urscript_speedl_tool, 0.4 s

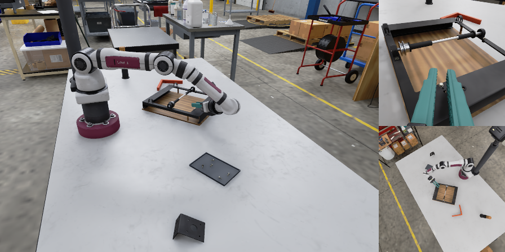R 37 506 1023, -50 36 79, 85 0 53, 13. Camera 575, 1 52 86, 100 -1 0

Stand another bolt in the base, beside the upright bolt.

speedl(in_tool([0.004, -0.042, -0.116, -0.06, -0.44, -0.13]), a=5)
rq_move(197)
